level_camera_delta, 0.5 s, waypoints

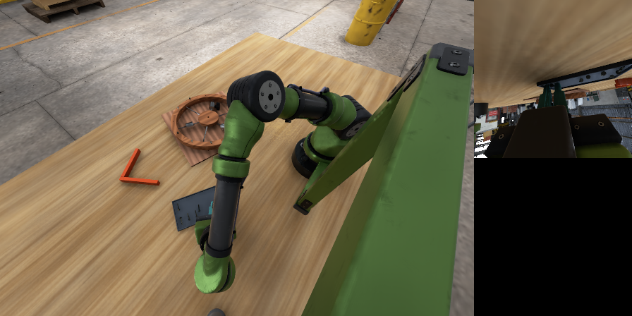R -62 512 161, -10 66 75, -99 0 -14, 9. Camera 534, 0 83 55, 100 0 0

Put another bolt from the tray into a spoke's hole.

R500502501500500500497
